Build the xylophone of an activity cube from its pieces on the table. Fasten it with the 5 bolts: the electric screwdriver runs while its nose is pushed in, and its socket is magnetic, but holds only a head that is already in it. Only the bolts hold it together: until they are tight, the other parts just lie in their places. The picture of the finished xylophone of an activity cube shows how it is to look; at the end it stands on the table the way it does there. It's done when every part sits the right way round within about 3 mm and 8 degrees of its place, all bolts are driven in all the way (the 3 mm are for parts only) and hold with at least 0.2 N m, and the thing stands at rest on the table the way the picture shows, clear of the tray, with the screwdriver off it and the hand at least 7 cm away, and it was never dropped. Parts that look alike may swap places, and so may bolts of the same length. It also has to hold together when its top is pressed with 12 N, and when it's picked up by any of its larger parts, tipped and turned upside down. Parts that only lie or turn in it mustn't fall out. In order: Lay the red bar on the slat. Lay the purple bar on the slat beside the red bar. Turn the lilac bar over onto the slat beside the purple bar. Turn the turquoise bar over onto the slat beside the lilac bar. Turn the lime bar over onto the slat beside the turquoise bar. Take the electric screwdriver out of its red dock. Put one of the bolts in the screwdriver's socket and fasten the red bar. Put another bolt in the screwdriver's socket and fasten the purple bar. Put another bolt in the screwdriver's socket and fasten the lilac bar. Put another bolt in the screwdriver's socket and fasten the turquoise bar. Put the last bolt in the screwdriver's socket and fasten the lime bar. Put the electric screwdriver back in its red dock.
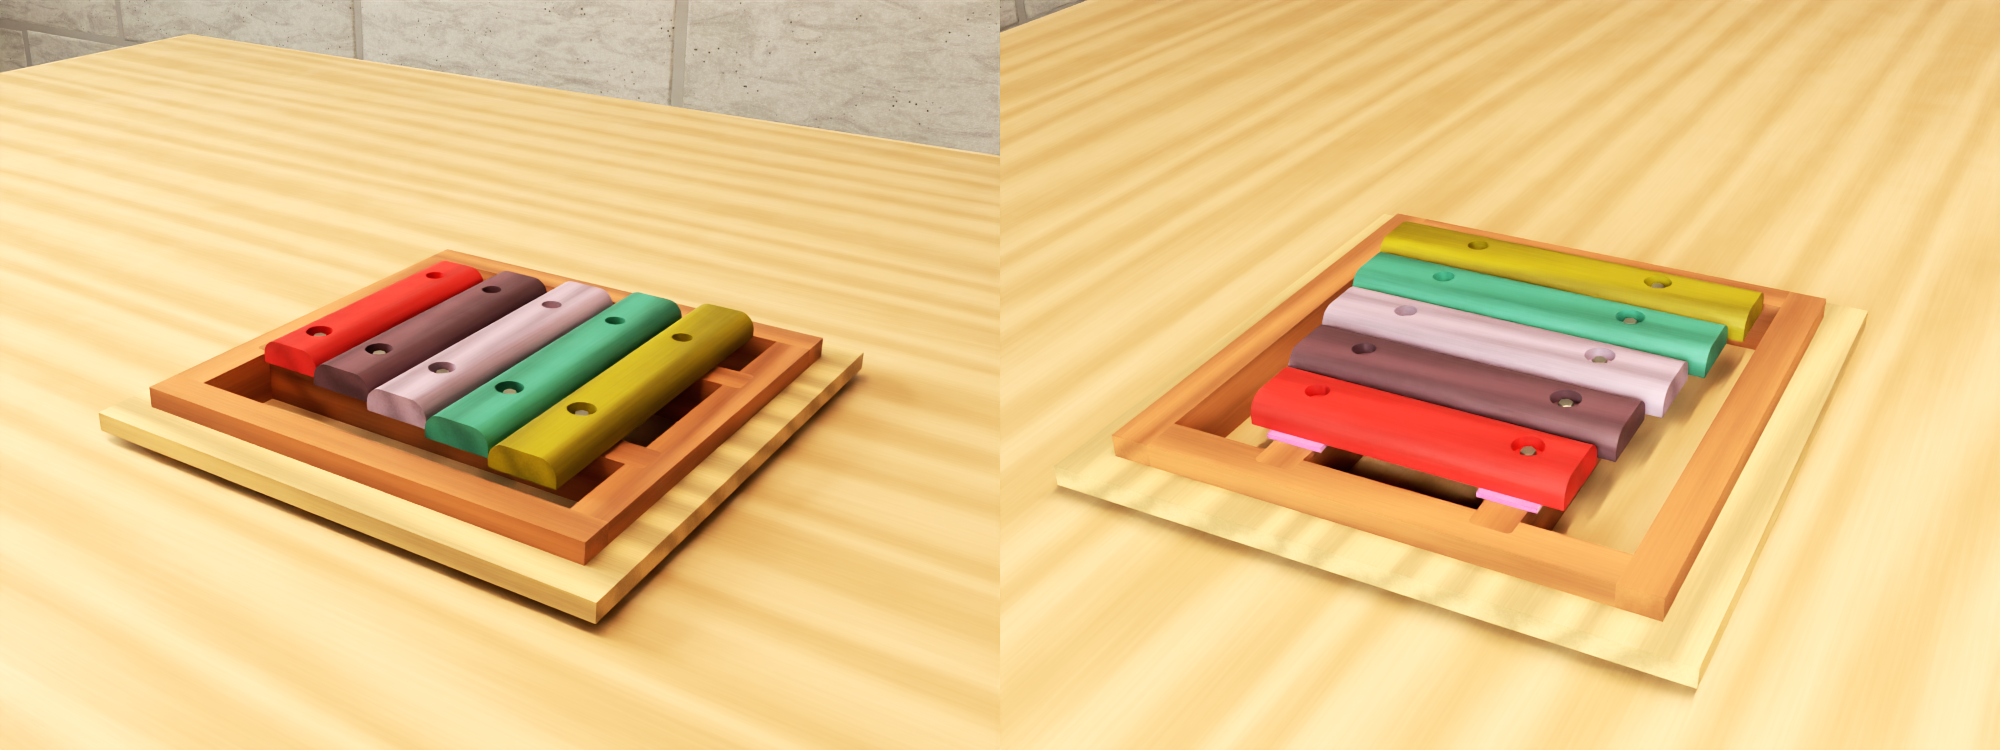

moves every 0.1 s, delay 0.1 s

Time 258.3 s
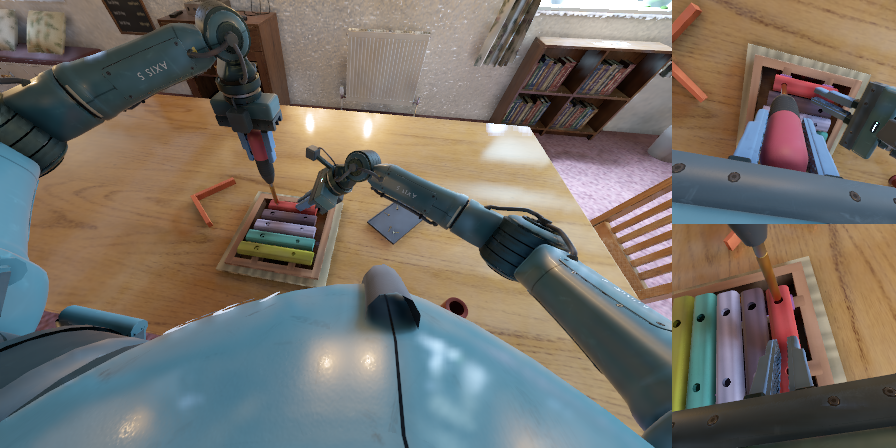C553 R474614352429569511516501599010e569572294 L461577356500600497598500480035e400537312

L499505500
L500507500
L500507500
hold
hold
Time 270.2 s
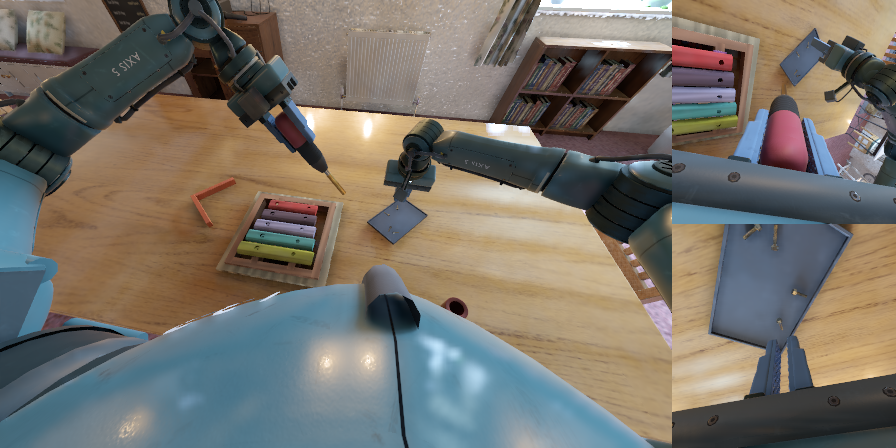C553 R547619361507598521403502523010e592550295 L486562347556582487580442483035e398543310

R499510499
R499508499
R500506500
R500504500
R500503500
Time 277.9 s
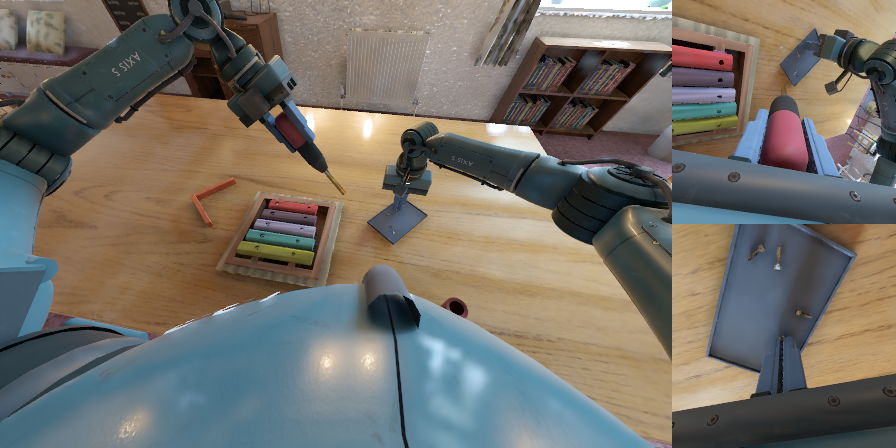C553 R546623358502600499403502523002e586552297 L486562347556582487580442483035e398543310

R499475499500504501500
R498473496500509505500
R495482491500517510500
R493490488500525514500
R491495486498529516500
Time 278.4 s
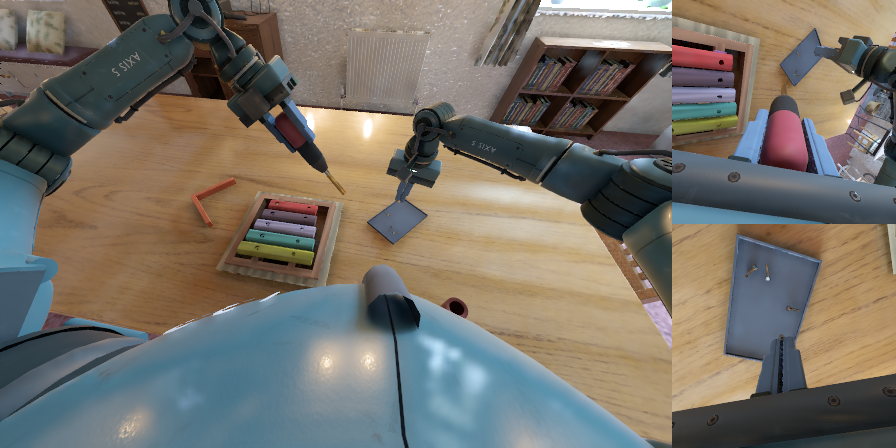C553 R543613355489599501412490546002e594549294 L486562347556582487580442483035e397543310

R490496486496531517500 L502499499e500496501
R490496485495531519500 L508498498
R490495484493531519500 L515498497
R491494484490530519500 L520498496
R490494484488529520500 L520500495
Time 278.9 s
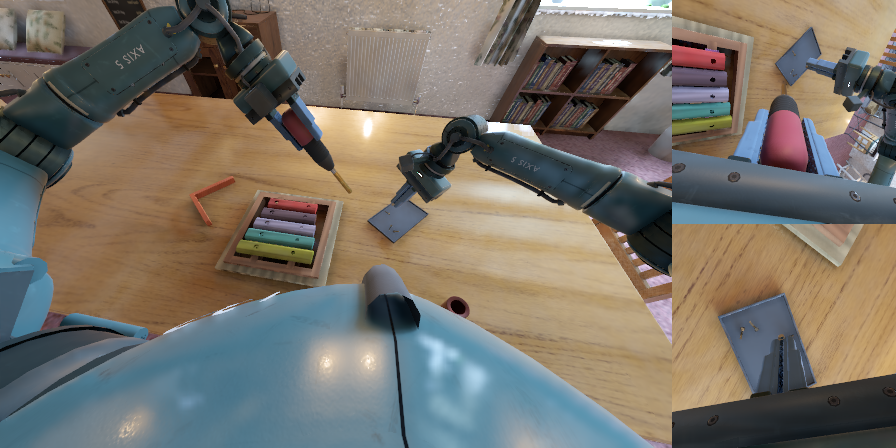C553 R537609346458591505458476588002e607555284 L491560346556582487580443483035e400541312

R490494484486529521500e517510478 L516503496
R490494485485527520500 L512505498
R488493487485524519500 L507505498
R484493490486519516500 L504506499
R476491495490513511500 L503504500
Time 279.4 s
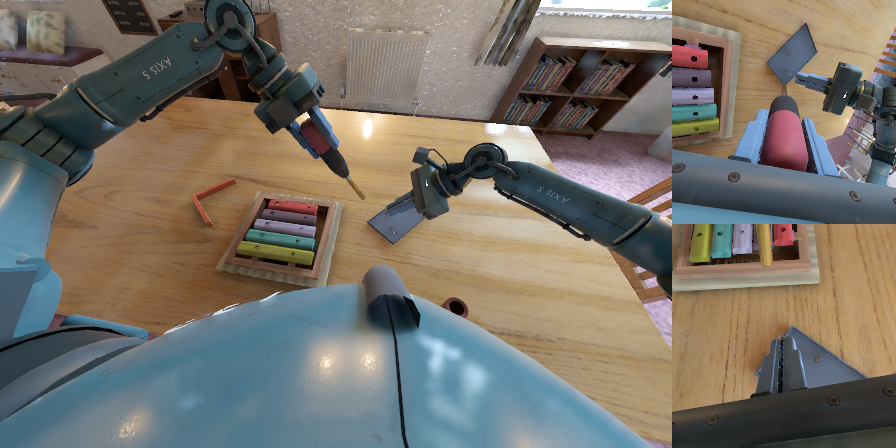C553 R529606339432573510510496599002e613561274 L497564345556582487580442483035e403543314

R473491500495507506500 L502502500
R477493502 L501501500
R486495502500500501500 L501501499
R494498501
hold
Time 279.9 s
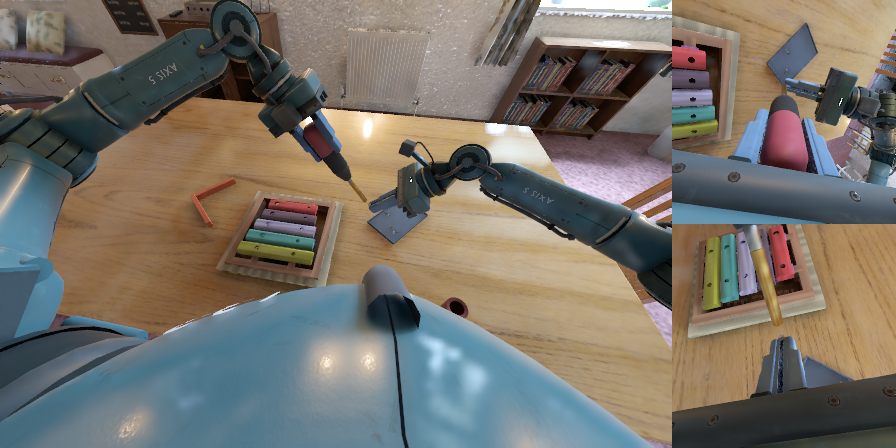C553 R519603339428569511516501599002e610562277 L498566345556582487580442483035e404543314

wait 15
L500499500
L502501500
L503503500
R500499500 L503503499
L502502499
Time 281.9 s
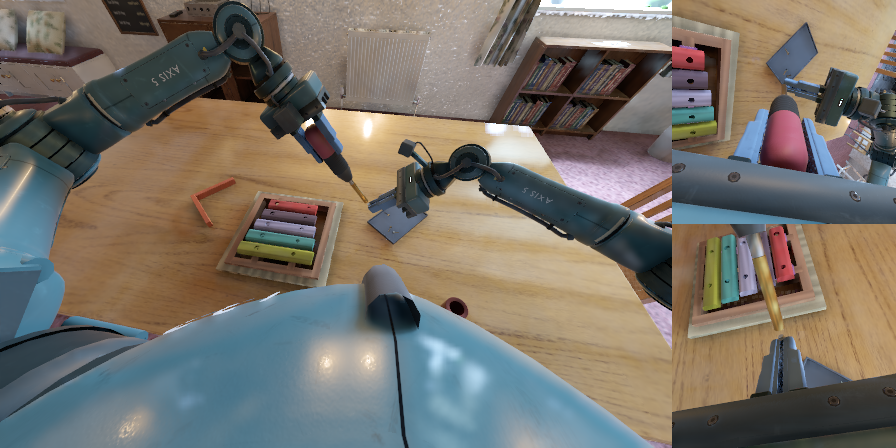C553 R519603339428569511516501599002e610562277 L499567345556582487580442483035e404544314

L501501500
hold
L500499500
hold
hold
L500499500
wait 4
L501500499
hold
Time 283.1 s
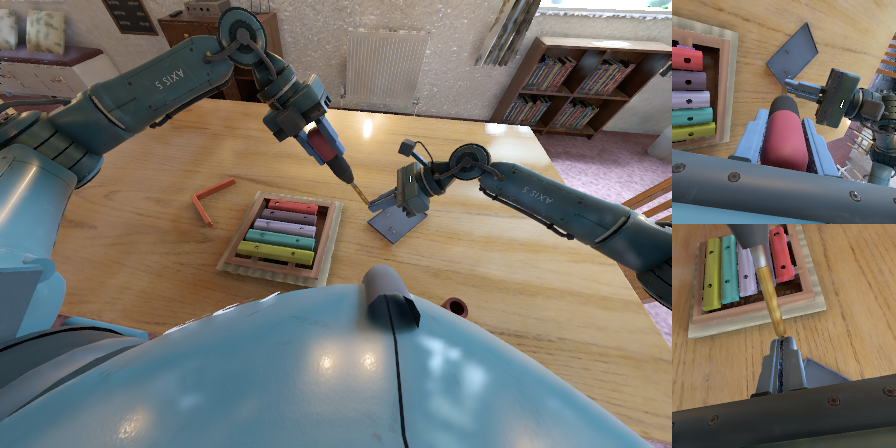C553 R519602339428569511516501599002e610562277 L500567345556582487580442483035e405544314

L501500500
L501500500
L501501499503504499500
L500501499508512498500
L500500499512519498500
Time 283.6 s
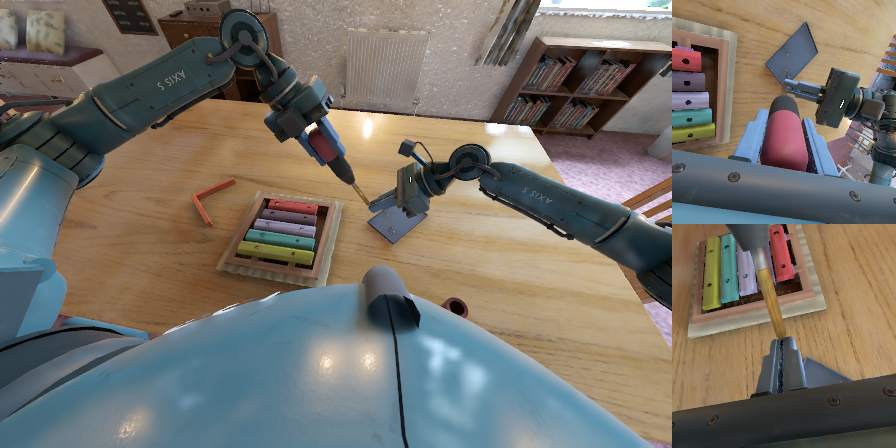C553 R519603339429569511516501599002e610562277 L500568344556582487579442477035e405545314

L501500499514521498500
L501500499515521497500
L501499500514521497500
hold
L500499501495492501500
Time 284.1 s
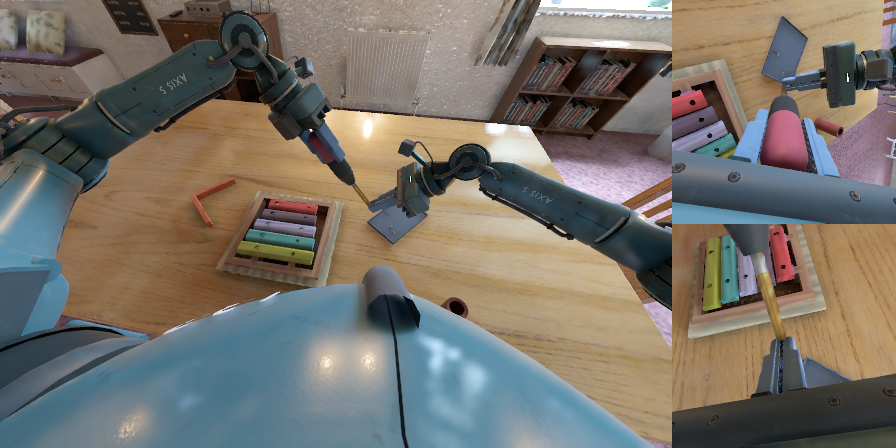C553 R519602339429569511516501599001e610562277 L500568344555583487560450437035e406546315

L499500501485478503500
L499500501481473503500
L499500500481472503500
L500500498482473504500
L500499498482473504500
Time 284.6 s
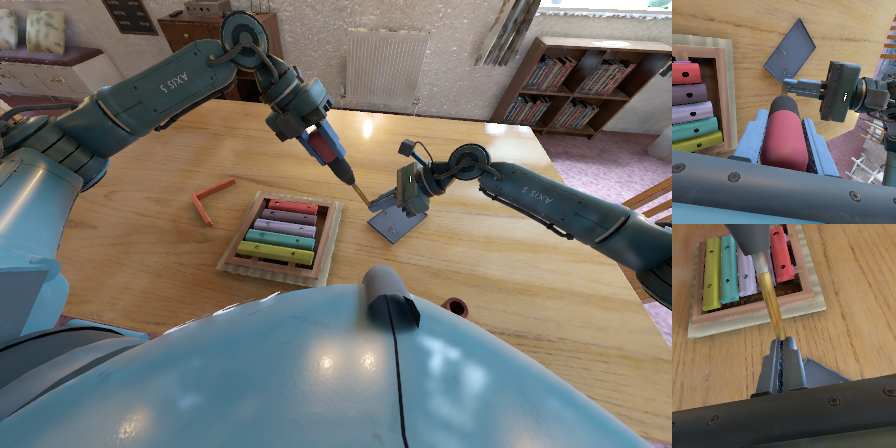C553 R519603339429569511516501599001e610562277 L500568345556581487580442482035e405545314

L501499499481473503500
L501499500481473503500
R500499500 L501500500480472503500
L501500500484478502500
L500500500492489501500
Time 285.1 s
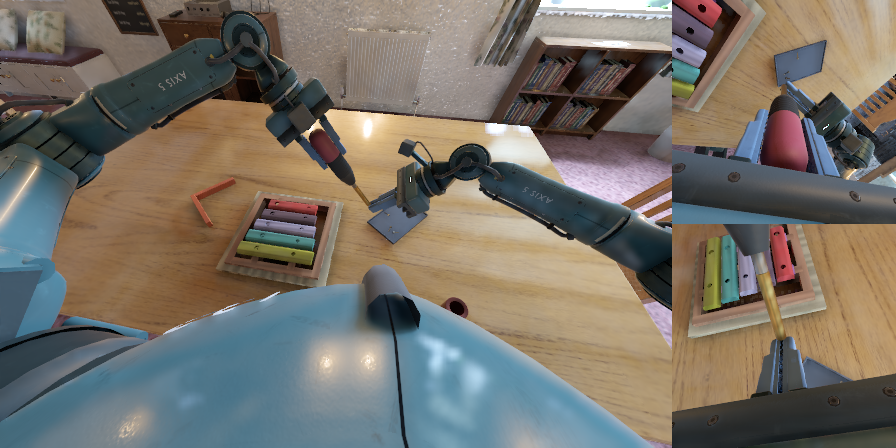C553 R520603339429569511516501599002e610562277 L500569345558581487577452542035e405544314

hold
hold
hold
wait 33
R499500500500500500514
R499500500500500500508
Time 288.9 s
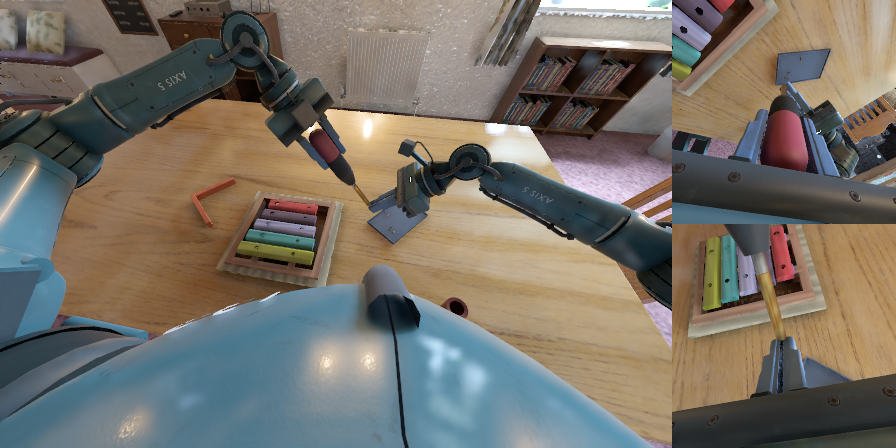C553 R519603339429569511516501599003e610562277 L500569345558581487575454548035e405544314

hold
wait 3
R501500499 L500499501
R505499499 L497494501
R511500498 L492490501501500500500
R516500497 L479490502505506505500
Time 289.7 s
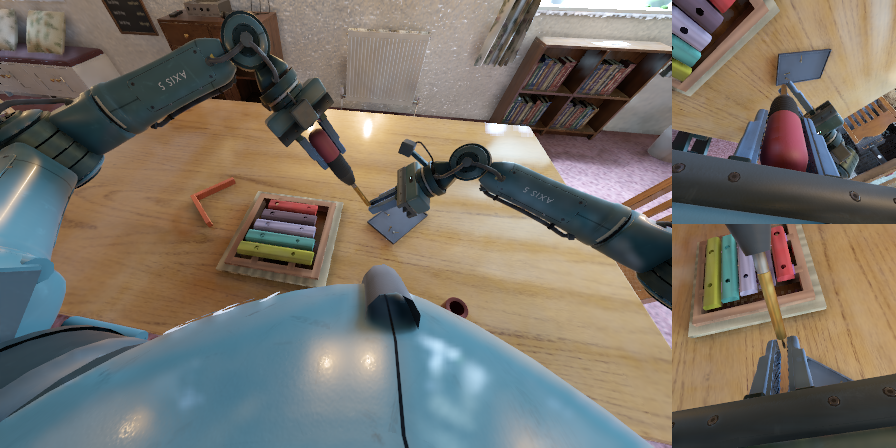C553 R521602339429569511516501599010e611562276 L499567346558581487575454548035e404543314

R516500497 L466495503509512511500
R503501498 L457502503512518516500e489485494
R486503500 L452508502514522519500
R470503501 L453509502512522519500
R461503503 L457507503509520518500
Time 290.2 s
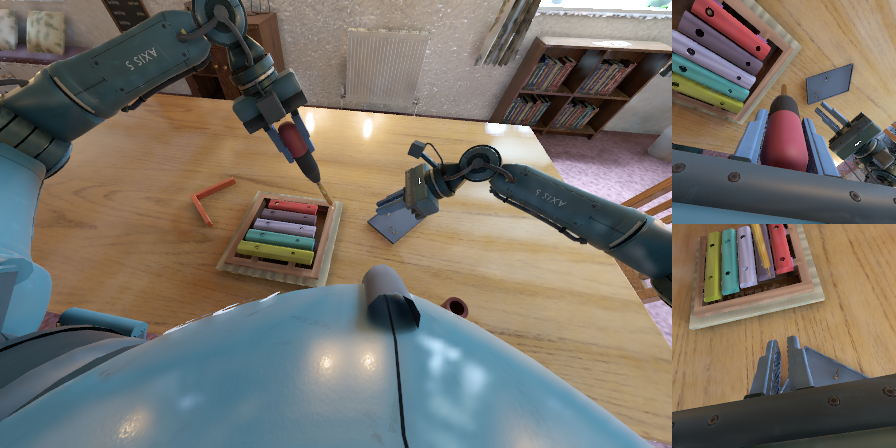C553 R521603338429569510516501599010e610563277 L479568347531595492594470515035e399537311

R456504504 L464506502506517515500
R454504504 L473504501504514511500
R452504504 L479503500503511509500
R452505504 L484502500502508507500
R453505504e465500519 L489501500501506505500
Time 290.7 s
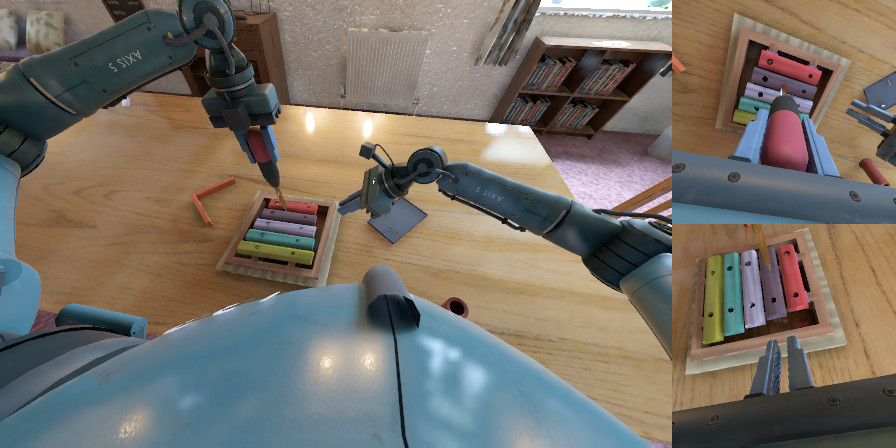C553 R496605341429569510516501599010e593565289 L463571347507600496599493487035e396535309

R455504504 L492500500501504504500
R461503503 L494500500501503503500
R468504502 L495500500500502502500
R477502502 L497500500500502501500
R485501501 L498499500501501501500
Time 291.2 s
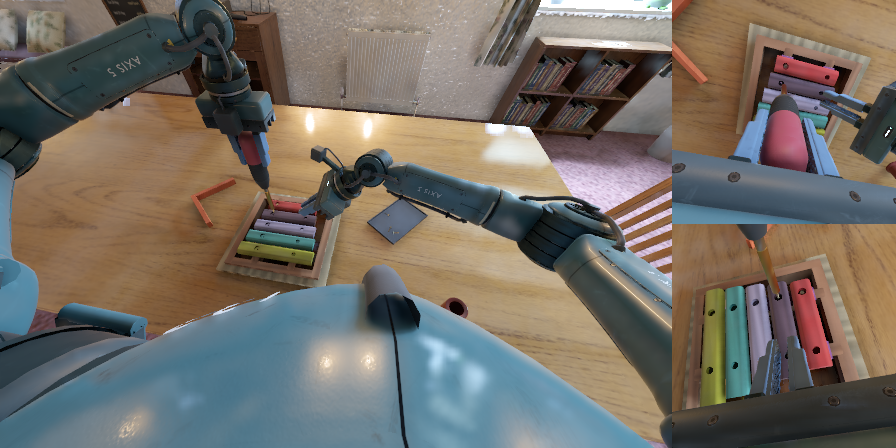C553 R475608342429569510516501599010e577566296 L460573347501600497598499480035e395535308

R493501501 L499499500
hold
hold
hold
hold
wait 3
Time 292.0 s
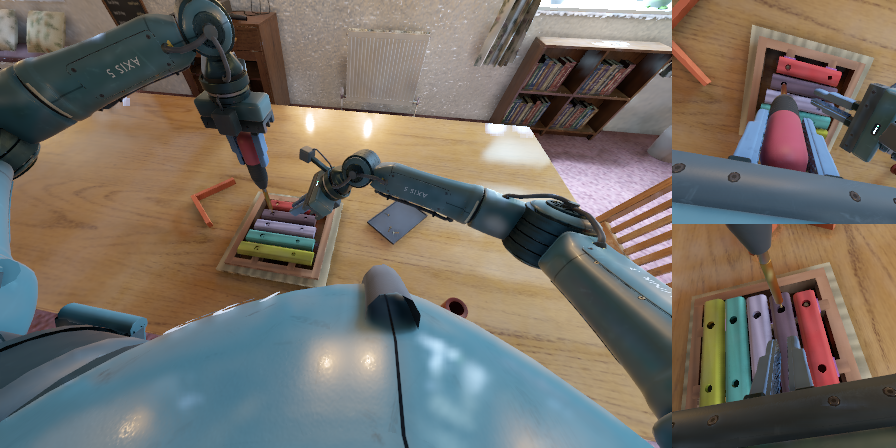C553 R472608343429569511516501599010e575566296 L459573347500600498598499480035e395535308

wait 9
R500502499 L499500500
R501506499 L499503500
R501510500 L500504499
R500511500 L500503499
R500510500 L500502500
R500508500 L500501500
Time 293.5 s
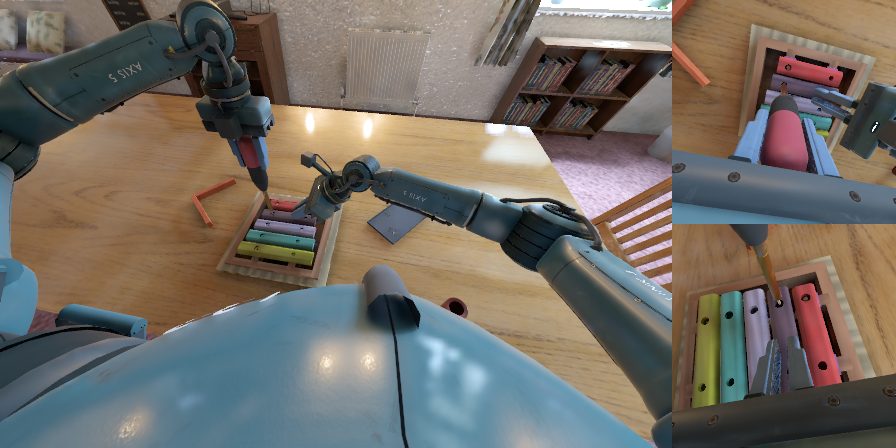C553 R472613343429569511516501599010e575568295 L459575347500600498598500480035e395536308

R500505500 L500500500
L500500500
L500501500
hold
L500501500
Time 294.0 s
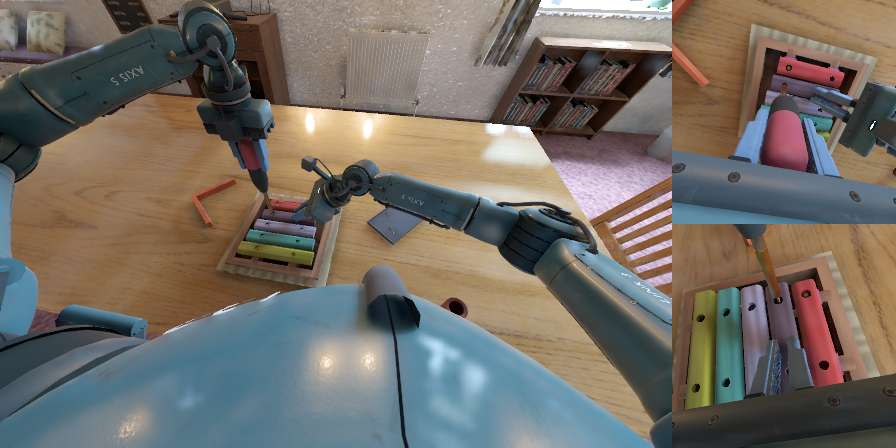C553 R472614343428569511516501599010e575569295 L459576347500600498598500480035e395537308

hold
L500502500
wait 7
L500501500
L500499500
L500498500
hold
L501497500
L501498500
hold
